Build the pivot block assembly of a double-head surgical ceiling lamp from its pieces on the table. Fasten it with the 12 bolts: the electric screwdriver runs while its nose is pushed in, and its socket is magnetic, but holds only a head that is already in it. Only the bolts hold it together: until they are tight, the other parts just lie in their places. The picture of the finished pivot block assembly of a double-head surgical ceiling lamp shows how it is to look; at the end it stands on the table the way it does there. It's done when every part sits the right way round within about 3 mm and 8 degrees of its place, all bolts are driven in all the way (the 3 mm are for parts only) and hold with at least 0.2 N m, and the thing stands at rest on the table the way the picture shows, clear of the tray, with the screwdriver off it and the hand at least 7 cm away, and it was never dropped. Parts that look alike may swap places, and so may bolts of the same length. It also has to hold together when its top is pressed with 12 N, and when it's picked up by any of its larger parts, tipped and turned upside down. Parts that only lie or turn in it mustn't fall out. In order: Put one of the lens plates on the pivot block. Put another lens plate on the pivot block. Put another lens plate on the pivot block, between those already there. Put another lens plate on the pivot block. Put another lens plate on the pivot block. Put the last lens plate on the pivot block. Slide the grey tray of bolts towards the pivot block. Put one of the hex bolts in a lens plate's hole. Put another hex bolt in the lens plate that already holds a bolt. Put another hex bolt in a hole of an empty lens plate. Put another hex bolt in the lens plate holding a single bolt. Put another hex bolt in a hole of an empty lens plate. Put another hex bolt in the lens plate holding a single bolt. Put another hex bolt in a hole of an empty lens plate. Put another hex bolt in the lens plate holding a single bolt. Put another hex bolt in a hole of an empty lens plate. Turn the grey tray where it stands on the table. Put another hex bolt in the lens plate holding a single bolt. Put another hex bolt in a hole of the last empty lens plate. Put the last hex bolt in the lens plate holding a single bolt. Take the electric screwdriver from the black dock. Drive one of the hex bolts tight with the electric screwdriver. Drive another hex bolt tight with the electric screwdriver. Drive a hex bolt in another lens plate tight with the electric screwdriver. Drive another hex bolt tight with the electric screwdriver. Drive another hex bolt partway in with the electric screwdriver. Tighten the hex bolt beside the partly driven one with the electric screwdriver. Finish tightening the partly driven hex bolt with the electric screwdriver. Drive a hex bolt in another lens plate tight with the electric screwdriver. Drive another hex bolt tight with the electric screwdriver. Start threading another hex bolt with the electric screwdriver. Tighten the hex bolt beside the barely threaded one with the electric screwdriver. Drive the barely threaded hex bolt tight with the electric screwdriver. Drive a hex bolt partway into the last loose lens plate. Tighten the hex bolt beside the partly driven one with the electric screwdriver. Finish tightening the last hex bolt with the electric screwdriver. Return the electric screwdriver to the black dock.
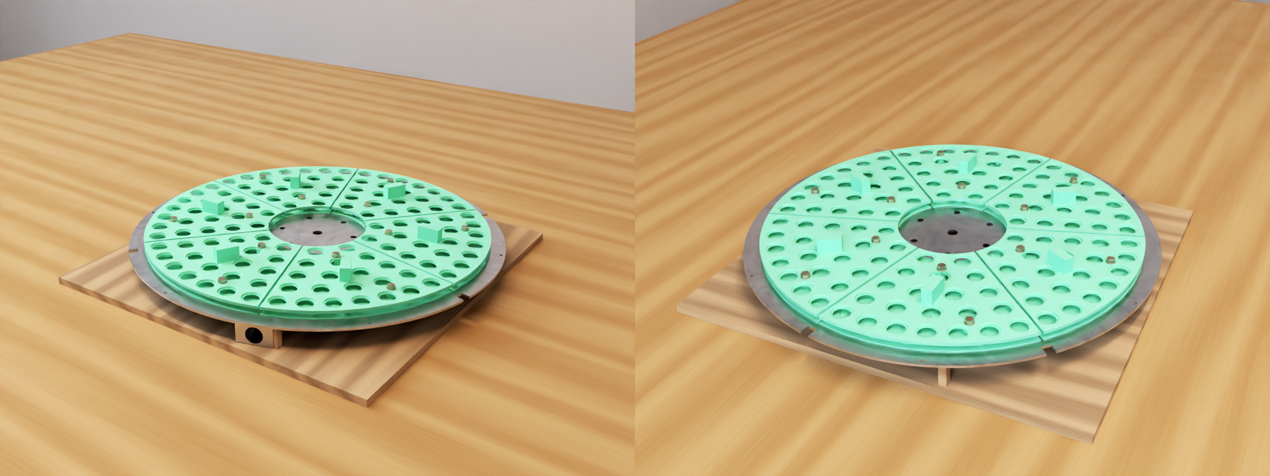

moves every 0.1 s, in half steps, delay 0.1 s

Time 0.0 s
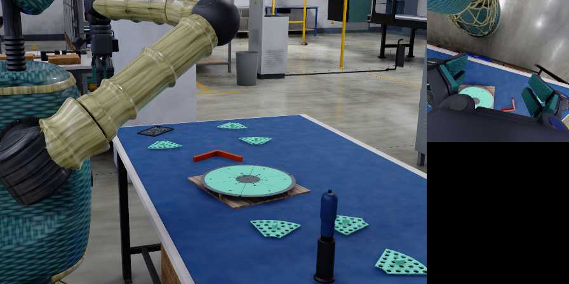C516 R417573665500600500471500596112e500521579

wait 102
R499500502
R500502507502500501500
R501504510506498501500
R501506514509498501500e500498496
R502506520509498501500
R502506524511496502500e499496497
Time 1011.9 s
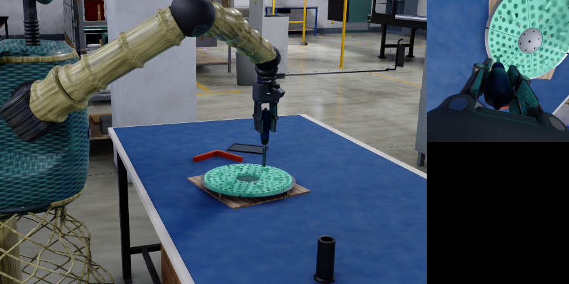C516 R543617709500600501404500472034e486519611

R497506501
R498506499
R501508498
hold
R502508501
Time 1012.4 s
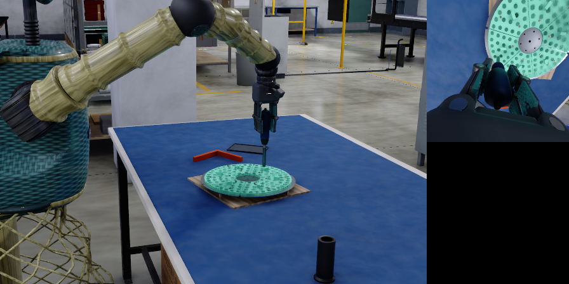C516 R543617709500600501404500472034e486519610

hold
hold
hold
R499506502
hold
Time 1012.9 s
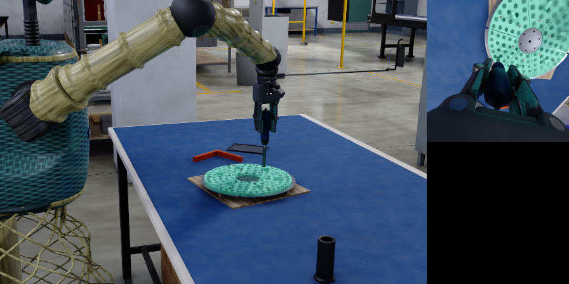C516 R543617709500600501404500472034e486519611

R499508502
hold
hold
hold
hold
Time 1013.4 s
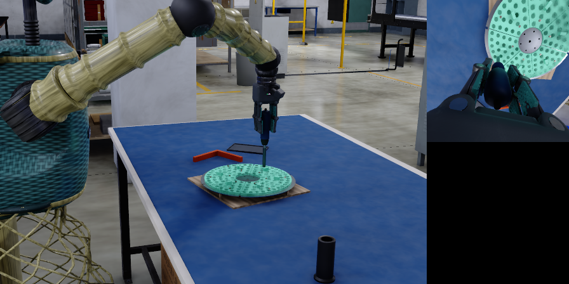C516 R543617709500600501404500472034e486519611

hold
hold
hold
R500508500
hold
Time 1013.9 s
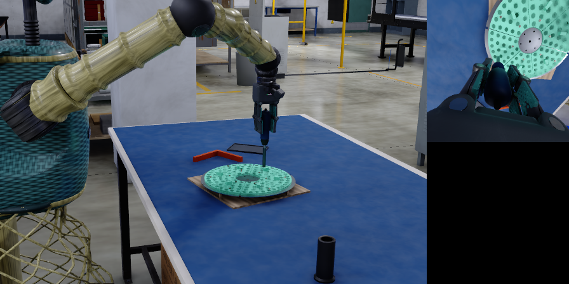C516 R543617709500600501404500472034e486519611

hold
hold
hold
hold
R499508502
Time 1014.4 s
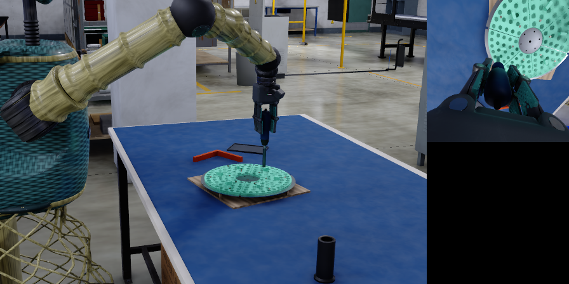C516 R543617709500600501404500472034e486519611

hold
hold
R500508500
hold
hold
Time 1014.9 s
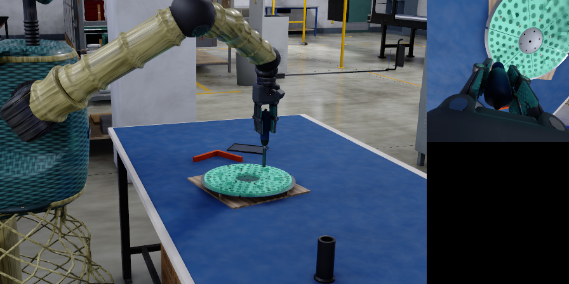C516 R543618709500600501404500472034e486519611

R499508502
hold
hold
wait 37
R500506500
R497502501
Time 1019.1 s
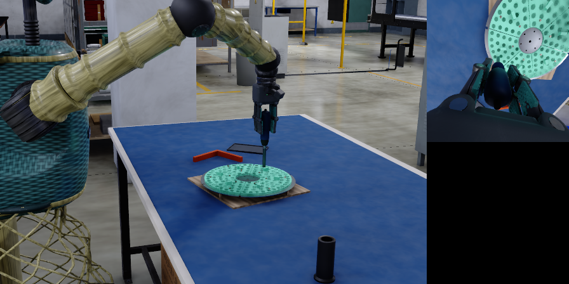C516 R543618709500600501404500472034e486519611

R497498501
R499498502
R500498500
hold
R498496499
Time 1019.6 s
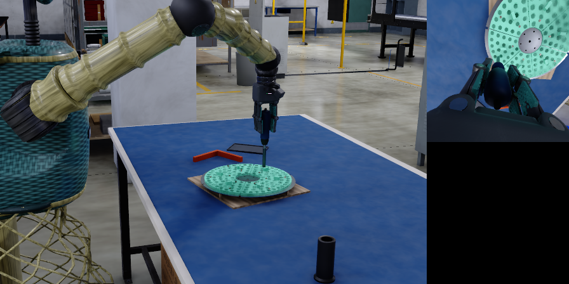C516 R543617709500600501404500472034e486519611

hold
R500494500
hold
R499492502
R497490501
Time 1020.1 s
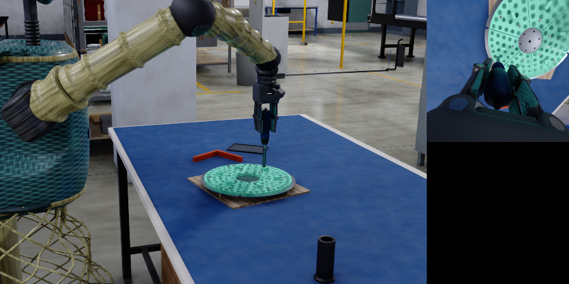C516 R543617709500600501404500472034e486519610

hold
hold
hold
hold
hold
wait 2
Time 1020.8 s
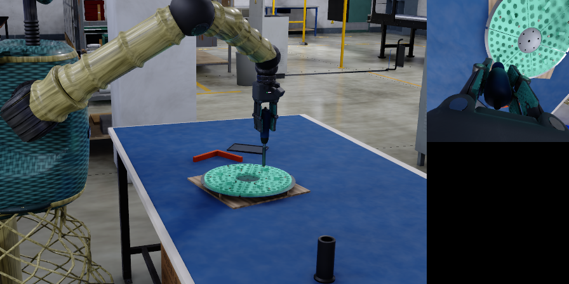C516 R543616709500600501404500472034e485518610

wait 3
R500496500
R500494500
R500490500
R497488501
R493484500
R485482503
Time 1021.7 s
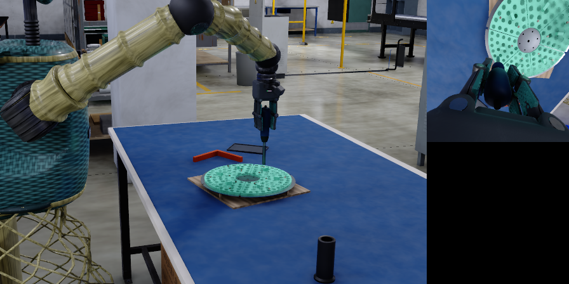C516 R543614709500600501404500472034e485517610

R473480503
R459482504
R444482505e485480487
R433484508
R427488506
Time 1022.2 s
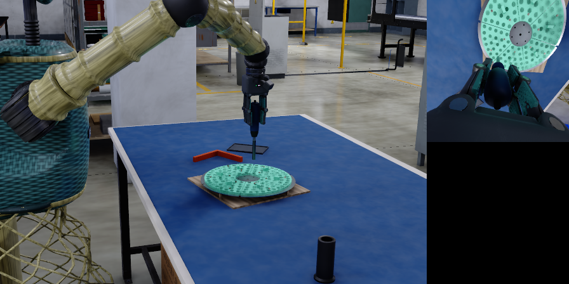C516 R531610710500600501404501472034e480511608

R427492506
R433496505
R444500505e490488494
R459504504
R470508504
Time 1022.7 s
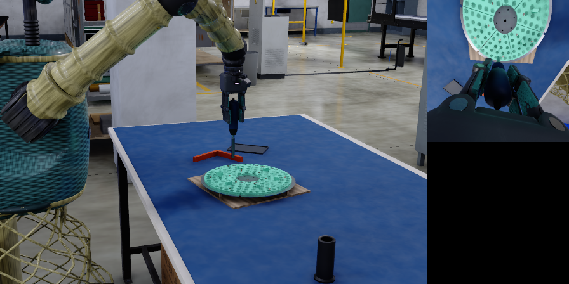C516 R514609711500600501404500472034e476506606

R482510503
R492510502
R497508501
R498506499
R498504499
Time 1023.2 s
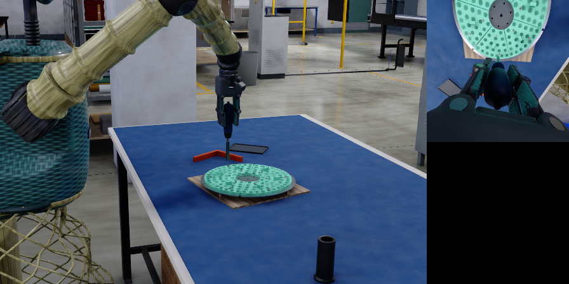C516 R512612711500600501404500472034e476506607

hold
hold
hold
R500498500
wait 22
R497498498501500498500
R494500494502500497500
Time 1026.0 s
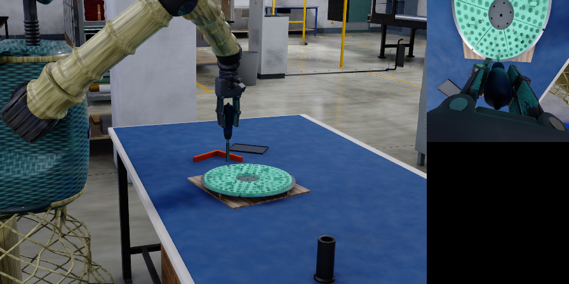C516 R512613711500600502404500472034e476506607

R492502491502500492500
R490504490502500489500
R487502490502500489500
R487504490503500490500
R492504493
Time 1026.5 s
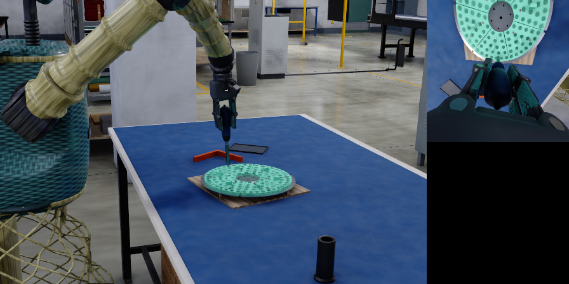C516 R509615709509600504404509472034e472501605

R498502496501500498500
R500502500
R497502501
hold
hold
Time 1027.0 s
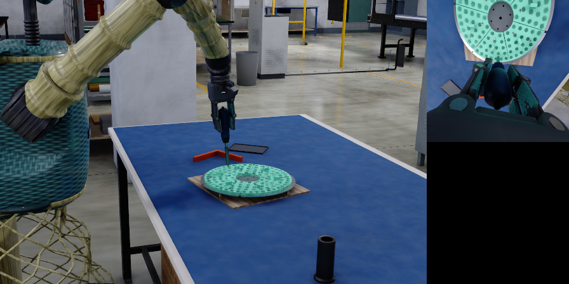C516 R508615708510599504405510472034e472501605

R497500501
hold
R497498498
hold
R500498500501500503500
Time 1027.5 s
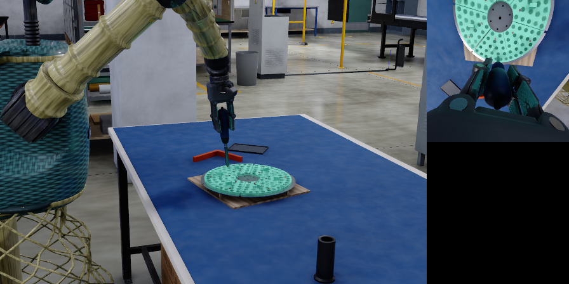C516 R508616708510599504405511472034e472501604

R503498502498500503500
R508498502497500505500
R511500504498500508500
R514498504497500510500
R514500504498500508500
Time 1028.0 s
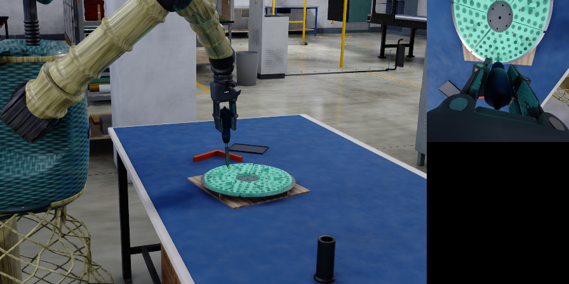C516 R510616709504600502404504472034e475504605

R511498504499500506500
R509498505499500506500
R505498503e509510501
R502498501
hold
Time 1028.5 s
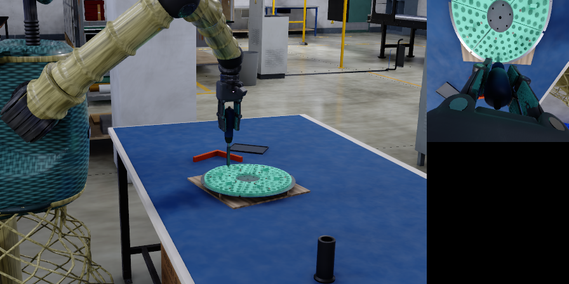C516 R513616709499600501404500472034e477507606

hold
hold
hold
hold
hold
hold
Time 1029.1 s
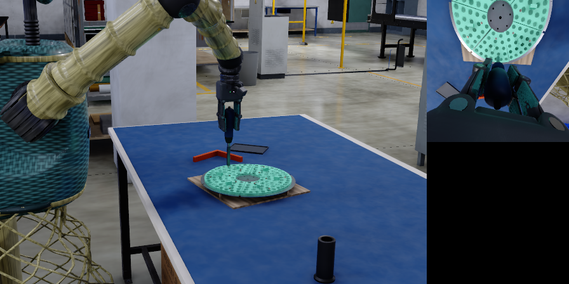C516 R513616709499600501404500472034e477507606

hold
hold
hold
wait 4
R499500502
hold
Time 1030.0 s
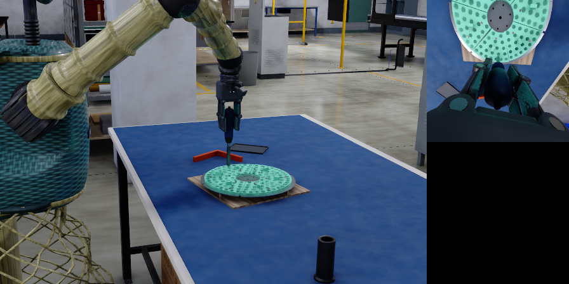C516 R513616709499600501404500472034e477507606

R500502500
hold
R503502499
hold
hold
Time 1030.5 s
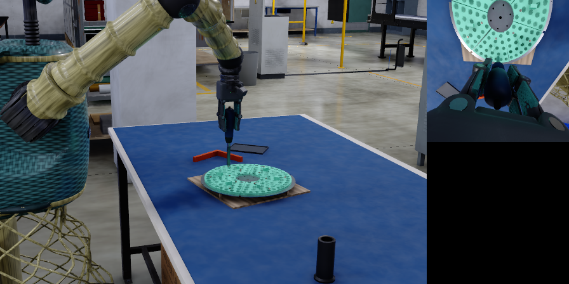C516 R513616709499600502404499472034e477507606

R500504500
R500506500
R500508500
hold
hold
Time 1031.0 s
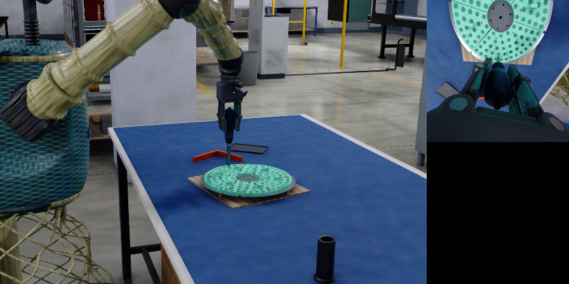C516 R513616709499600502404500472034e477507606

R500504500498500499500
hold
R498506499
hold
hold
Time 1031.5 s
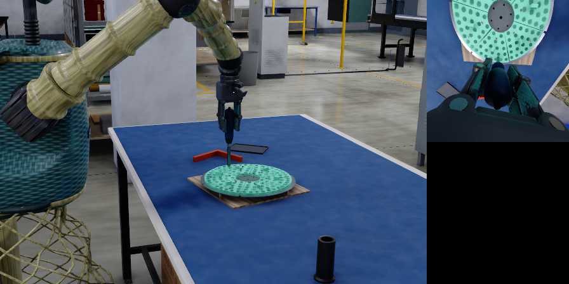C516 R513616709500600502404500472034e477507606

R500506500
hold
hold
hold
hold
